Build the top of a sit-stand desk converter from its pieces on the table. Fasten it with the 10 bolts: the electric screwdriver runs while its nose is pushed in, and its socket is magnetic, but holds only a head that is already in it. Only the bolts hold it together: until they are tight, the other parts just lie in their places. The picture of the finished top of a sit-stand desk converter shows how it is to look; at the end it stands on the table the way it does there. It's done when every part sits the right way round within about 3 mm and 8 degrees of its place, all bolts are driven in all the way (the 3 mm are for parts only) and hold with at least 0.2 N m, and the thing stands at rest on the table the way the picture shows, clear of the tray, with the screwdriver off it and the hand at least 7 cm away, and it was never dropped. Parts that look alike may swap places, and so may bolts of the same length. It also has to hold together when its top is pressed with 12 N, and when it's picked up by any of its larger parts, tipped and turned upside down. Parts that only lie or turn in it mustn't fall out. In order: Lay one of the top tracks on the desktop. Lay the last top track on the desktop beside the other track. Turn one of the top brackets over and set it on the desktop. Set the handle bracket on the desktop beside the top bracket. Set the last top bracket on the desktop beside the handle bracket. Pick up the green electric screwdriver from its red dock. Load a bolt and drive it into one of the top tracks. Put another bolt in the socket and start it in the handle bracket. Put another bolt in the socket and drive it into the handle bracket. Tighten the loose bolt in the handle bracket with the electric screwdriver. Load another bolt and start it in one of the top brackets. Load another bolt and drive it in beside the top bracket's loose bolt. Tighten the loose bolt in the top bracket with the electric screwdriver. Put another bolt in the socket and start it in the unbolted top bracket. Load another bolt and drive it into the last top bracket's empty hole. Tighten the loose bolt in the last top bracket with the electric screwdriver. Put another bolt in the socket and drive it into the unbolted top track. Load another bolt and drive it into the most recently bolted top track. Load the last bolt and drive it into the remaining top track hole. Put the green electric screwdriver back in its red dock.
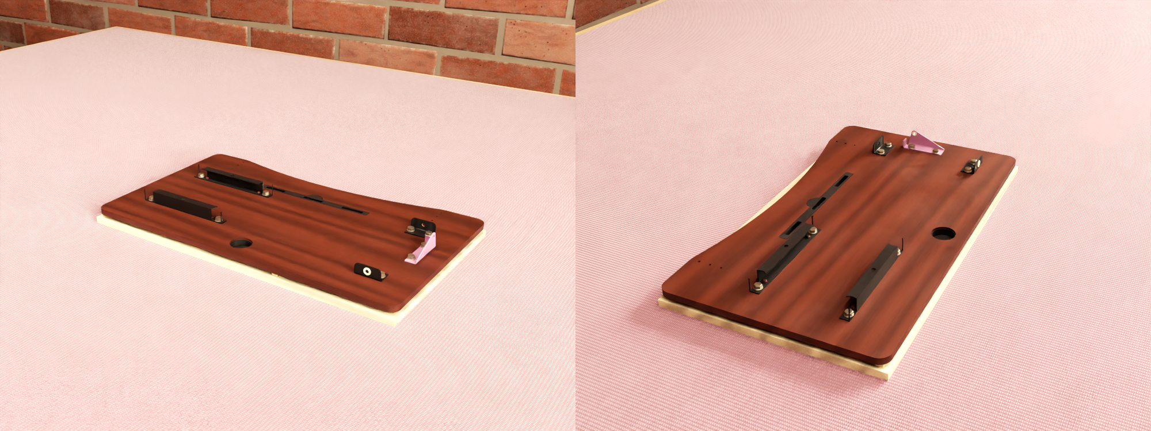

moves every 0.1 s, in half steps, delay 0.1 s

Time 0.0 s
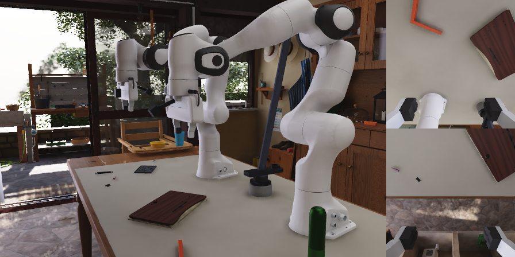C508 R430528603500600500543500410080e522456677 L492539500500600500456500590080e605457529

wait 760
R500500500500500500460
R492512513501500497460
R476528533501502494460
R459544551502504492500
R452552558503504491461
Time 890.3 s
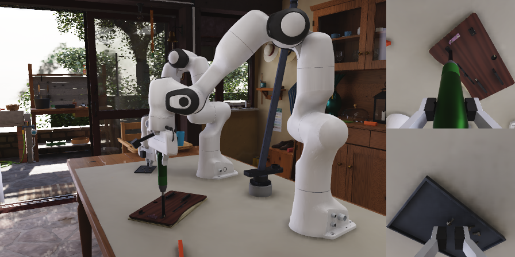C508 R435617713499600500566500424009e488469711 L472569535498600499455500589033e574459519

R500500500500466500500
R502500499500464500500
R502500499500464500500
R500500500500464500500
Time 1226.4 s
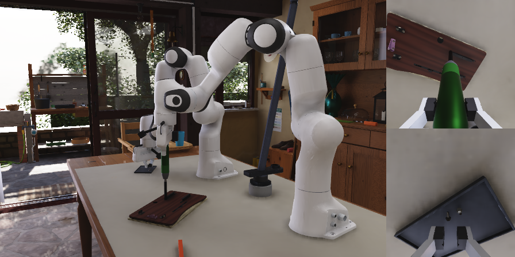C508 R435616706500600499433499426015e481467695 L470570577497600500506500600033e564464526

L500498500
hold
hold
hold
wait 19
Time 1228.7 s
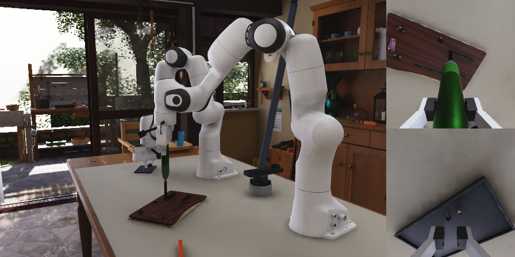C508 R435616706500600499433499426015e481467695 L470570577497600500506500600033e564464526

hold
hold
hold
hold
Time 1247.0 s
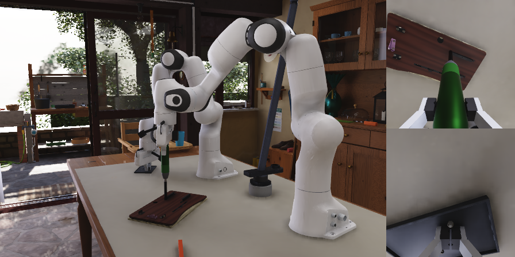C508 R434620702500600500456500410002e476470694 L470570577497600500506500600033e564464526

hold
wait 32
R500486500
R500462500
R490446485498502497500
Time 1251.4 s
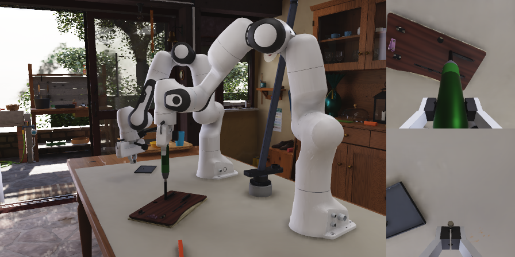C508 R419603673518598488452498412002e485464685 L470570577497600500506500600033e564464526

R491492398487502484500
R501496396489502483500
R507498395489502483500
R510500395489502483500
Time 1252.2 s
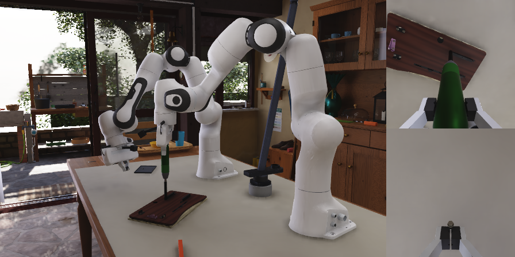C508 R421601626541587472448497414002e472471679 L470570577497600500506500600033e564464526

R510500400487502484500
R510502400489504483500
R512502399489504483500
R519502399490502485500
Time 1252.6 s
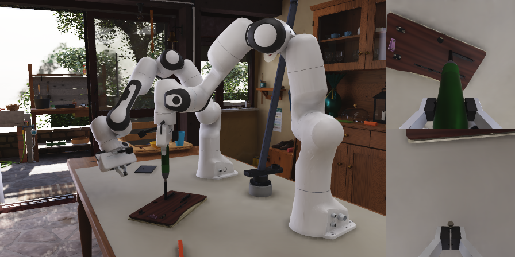C508 R423601604551579465446498416002e463478677 L470570577497600500506500600033e564464526

R528504400489502483500
R537506404489502483500e465538483
R546508410489504483500
R555510413489504483500
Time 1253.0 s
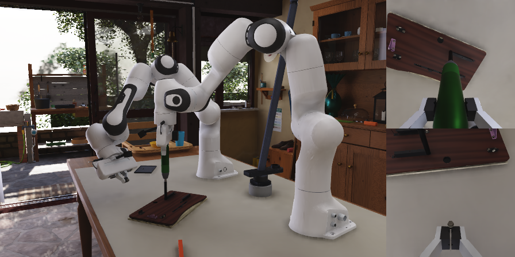C508 R431601583560569459445498416002e456486672 L470570577497600500506500600033e564464526

R564512419489502483500
R569514426490502485500
R571516429491502487500
R566524440492502488500
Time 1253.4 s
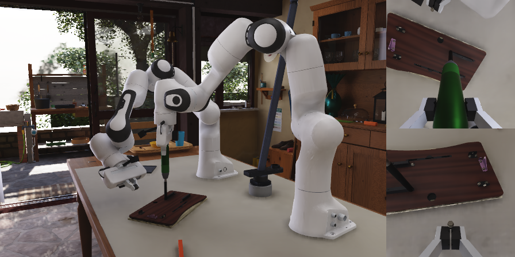C508 R445604566567559454444499417002e452493666 L470570577497600500506500600033e564464526

R554534455494502492500e478542481
R541542468
R531542477
R518532488
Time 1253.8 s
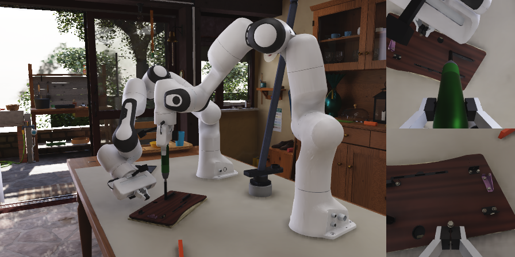C508 R455612559569555453444500417002e448501662 L470570577497600500506500600033e564464526

R505518497
R500508500500500500500
R498504501
R500506500
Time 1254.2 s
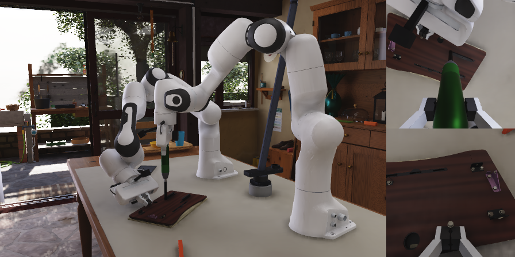C508 R456615558569555452443500418002e447503661 L470570577497600500506500600033e564464526

R499506498
R500506500 L500496500
L502488499
L500476500
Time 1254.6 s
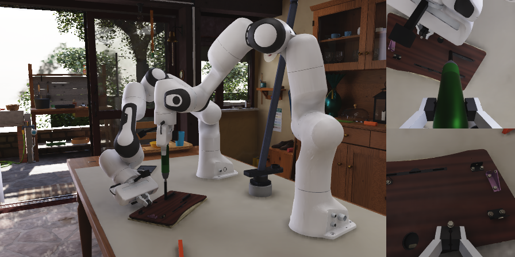C508 R456615558569554452444499417002e447503661 L470569577497600500506500600033e564463526

L500464500
L500450500
L501428502
R500500500 L497408499
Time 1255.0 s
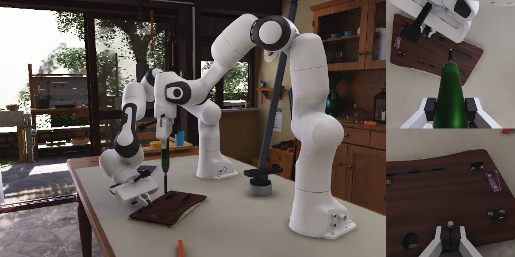C508 R456615558569554452444499417002e447503661 L471559577497600500506500600033e569461526

R500488500 L492402496
R495468503 L480408480
R485452510499500498500 L461420463
R483446511493500490500 L446440447
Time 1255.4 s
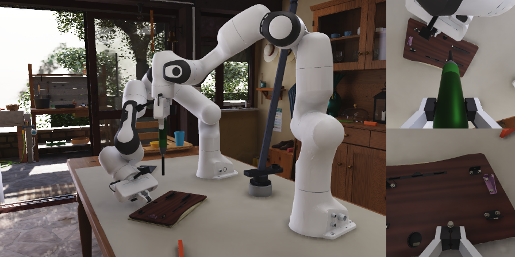C508 R454609559569554452443499418002e449499663 L466540573497600500507500600033e574460525

R492444506487500480500 L439464437
R498442501482500473500 L443484439502498499500
R500444500481500472500e483520540 L456490455
R500452500483500475500 L474494472500500500500
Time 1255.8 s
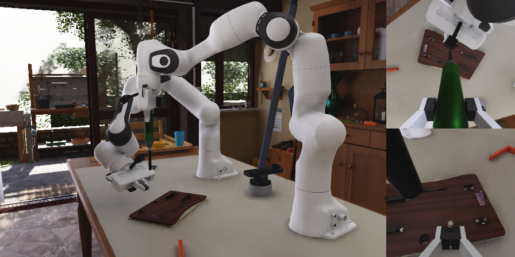C508 R453597559576537447443500418002e447499670 L455535561498600501506499600033e568462522

R500462500487500480500 L488496489
R500476500490500488500
R500490500 L501496502
hold
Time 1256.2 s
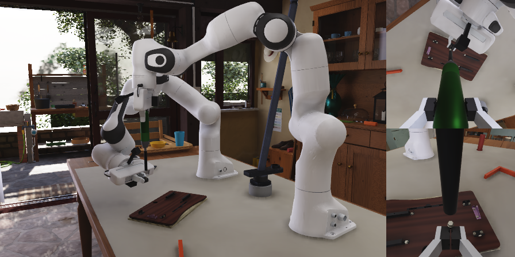C508 R453591560579526445443499418002e446502674 L454534560497600500506500600033e567462522

hold
hold
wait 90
L500498500500502500500
R500492500 L500498500500514500500
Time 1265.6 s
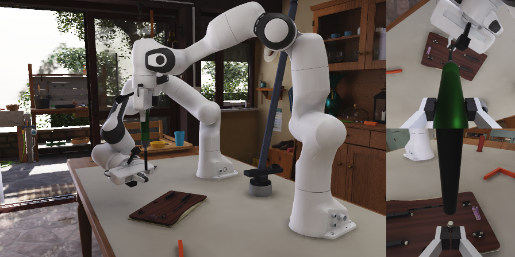C508 R453591559579526445443499418002e446502673 L454534560497600500506500600033e567462522

R500484500 L499498498500526500500
R498480501 L499498498500532500500
R499482503 L500498500500532500500
R501488502 L500498500500520500500
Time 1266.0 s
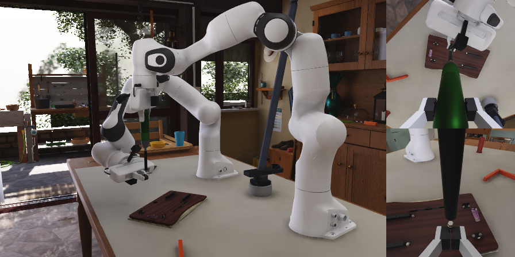C508 R453588560579526445443500418002e447499674 L454534559498600501526500597033e567462522

R500494500
hold
hold
hold
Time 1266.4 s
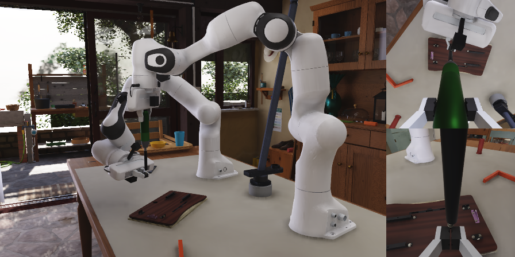C508 R453587560579526445443500418002e447499674 L454534559498600501531500595033e567462522

hold
hold
hold
L500498500500502500500
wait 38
L501500502
L501502502
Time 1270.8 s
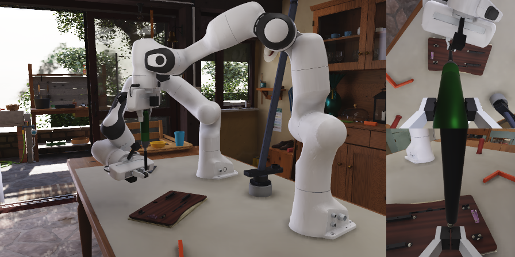C508 R453587560579526445443500418002e447499674 L454534559498600501532500595033e567462522

L501502502
hold
hold
hold
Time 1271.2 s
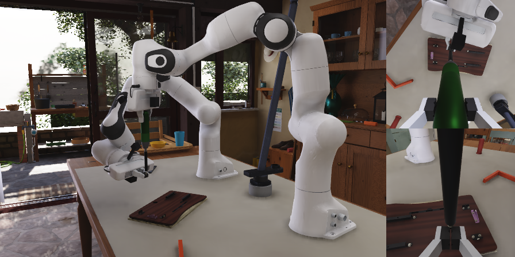C508 R453587560579526445443500418002e447499674 L454535560498600501532500595033e567462522

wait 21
L500502500
L500504500
L500506500
L500506500
hold
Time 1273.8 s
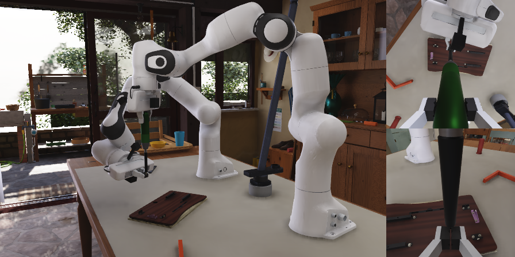C508 R453587560579526445443500418002e447499674 L454536560498600501532500595033e567462522

hold
L500498500
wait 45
R500500500500500500516
hold
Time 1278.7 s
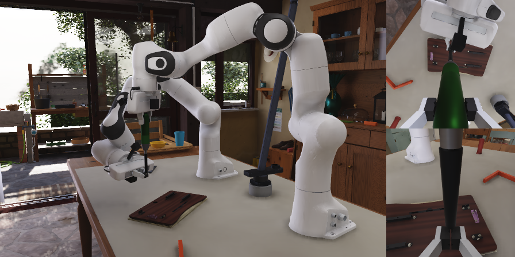C508 R453587560579526445443500418002e447499674 L454537560498600501532500595033e567462522

hold
hold
hold
hold
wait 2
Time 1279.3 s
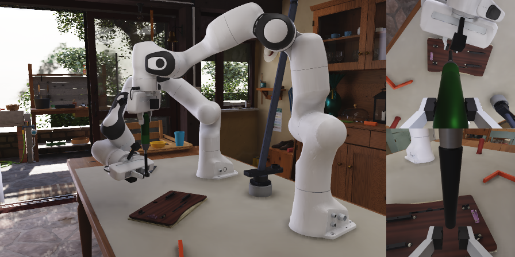C508 R453587560579526445443500418018e447499674 L454537560498600501532500595033e567462522

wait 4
R493498504
R475492517
R453488534499498503500
R437488549497496509500
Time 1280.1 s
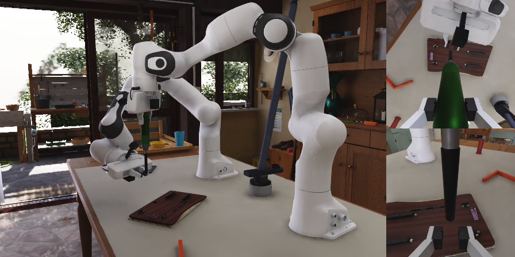C508 R448585563579527445443499418018e448498676 L454537560498600501532500595033e567462522

R432492557491494515500e504494531 L503502505
R435500557487492523500 L517512522
R445508555484490530500 L531522544
R450510552483488533500 L542532561
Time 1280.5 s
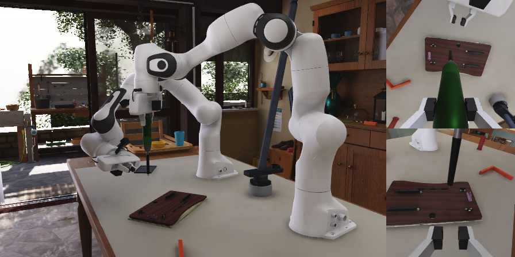C508 R435585575577535447450482415018e449496682 L457540564498600501532500595033e568462523

R451512554485488532500 L548540569
R453512552487486530500 L550544572
R454512554487484530492e505496523 L550542572
R461510554487484530500 L553542573
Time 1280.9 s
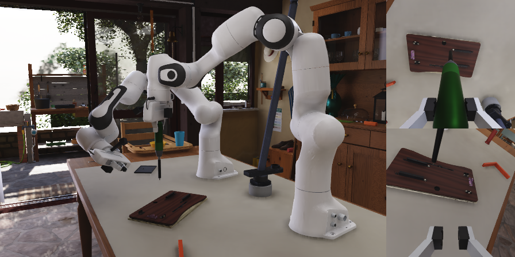C508 R424588587573546450466462414018e450494687 L467549579498600501532500595033e570461526

R465510556487484530500 L553542570
R471510558487482530500 L548544566
R476514561488482529500 L539546556
R482514564488482529500 L524544532
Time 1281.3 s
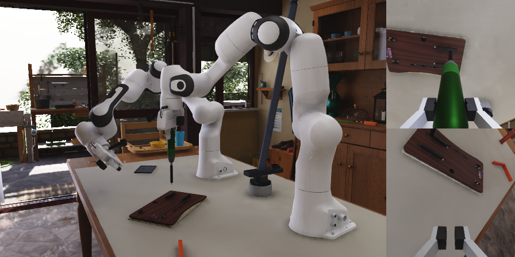C508 R418590600568557454487447416009e453492692 L478559593498600501532500595033e568462529

R488514565488480529500 L509534513
R489512567490480528500e523482531 L501518502
R492510568490478528500 L500504500
R493512569490478528500
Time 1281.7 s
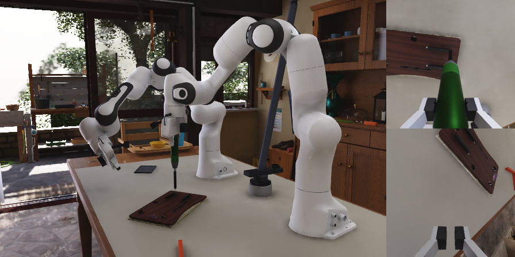C508 R415593614561567458513439421009e457488698 L479564595498600501532500595033e566463529

R493512569492476527500
R492512572493476526500
R494510571493476526500
R496512570493476526500
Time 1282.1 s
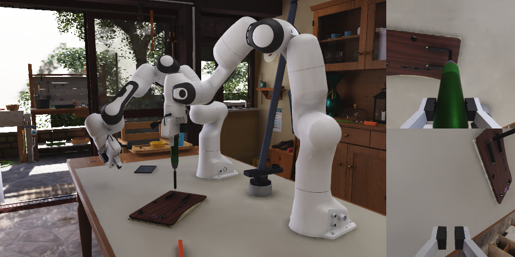C508 R414596630553576464539440430009e463483703 L479564595498600501532500595033e566463529

R493514569493474526500e524488525
R491514570495474525500
R493514569494474523500
R493512569495472525500
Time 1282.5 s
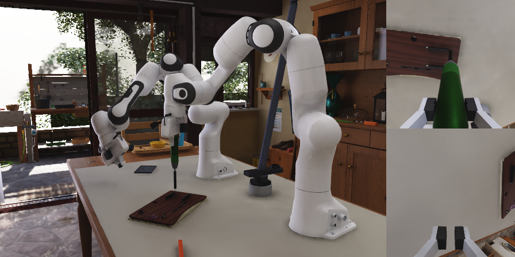C508 R412599643546583469560445442009e467481707 L479564595498600501532500595033e566463529

R494512571497472524500
R494510571498472523500
R494512571498472523500
R495512568497470521500
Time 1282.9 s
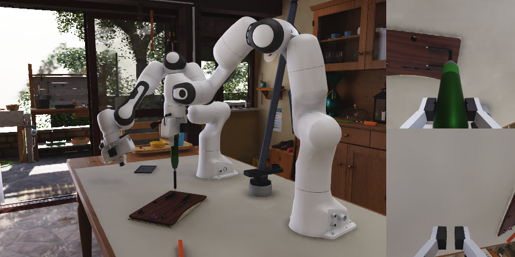C508 R410601658536590475580456459009e473478710 L479564595498600501532500595033e566463529

R497512569499470520500
R500512569502470521500e525492517
R506512568502470521500
R513512563502470521500
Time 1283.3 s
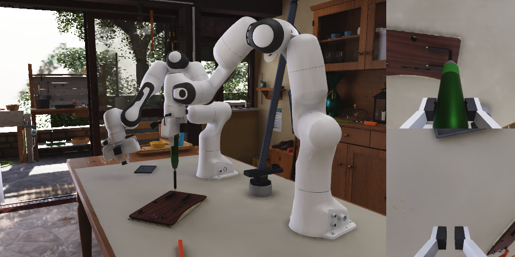C508 R410604675526595482594471483009e479476715 L479564595498600501532500595033e566463529

R517510563503468519500
R525510563504468517500
R529510562504468517500
R532510560505468518500
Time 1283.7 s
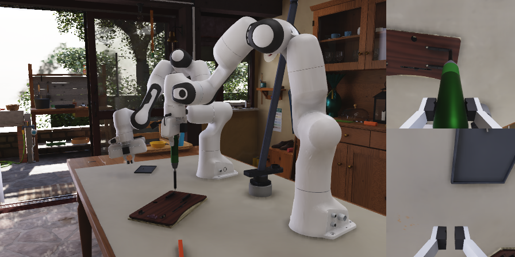C508 R415606688516598489599485507009e486473716 L479564595498600501532500595033e566463529

R537510560507468517500
R539510558505468516500
R539512558507470514500
R537520557509470513500e518498510
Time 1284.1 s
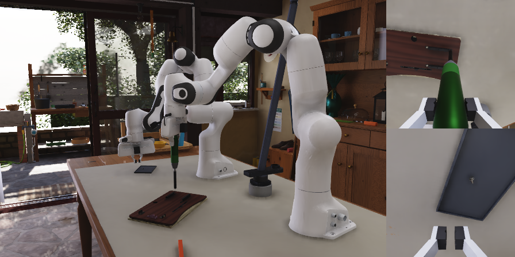C508 R423608701505600496595497530009e492470715 L479564595498600501532500595033e566463529

R531528551508474512500
R520540530504484507500
R507540510
R501526502
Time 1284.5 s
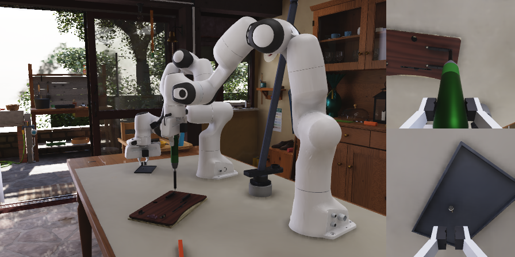C508 R427616708499600500590501543009e491473720 L479564595498600501532500595033e566463529

R500508500
hold
hold
hold
hold
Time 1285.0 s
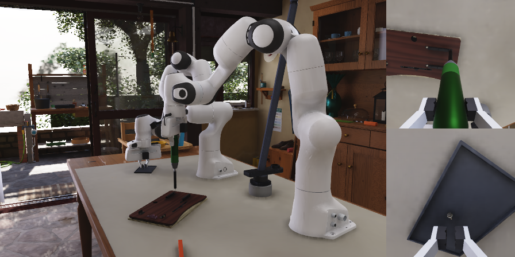C508 R427617708499600500591501542009e490474721 L479564595498600501532500595033e566463529

hold
hold
hold
hold
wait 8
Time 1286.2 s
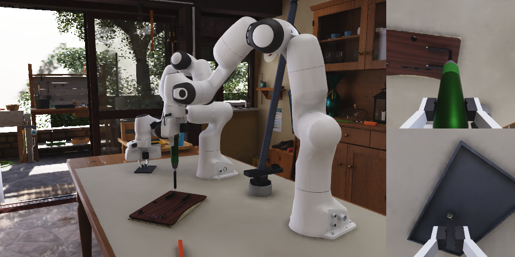C508 R427617708499600500591501542009e490474721 L479564595498600501532500595033e566463529

hold
hold
hold
hold
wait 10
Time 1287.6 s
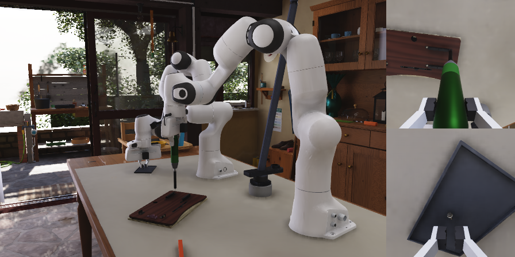C508 R427617708499600500591501542009e490474721 L479564595498600501532500595033e566463529

hold
hold
hold
hold
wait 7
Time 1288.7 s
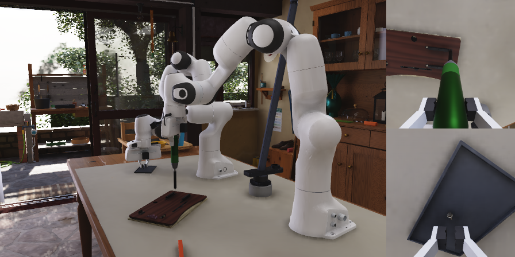C508 R427617708499600500591501542009e490474721 L479564595498600501532500595033e566463529

hold
hold
hold
hold
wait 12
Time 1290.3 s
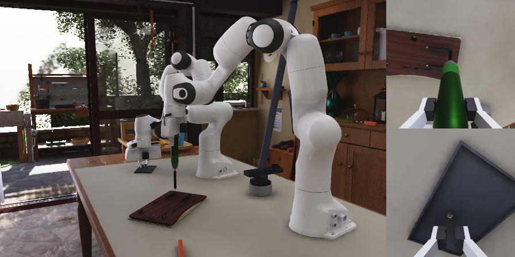C508 R427617708499600500591501542009e490474721 L479564595498600501532500595033e566463529

hold
hold
hold
hold
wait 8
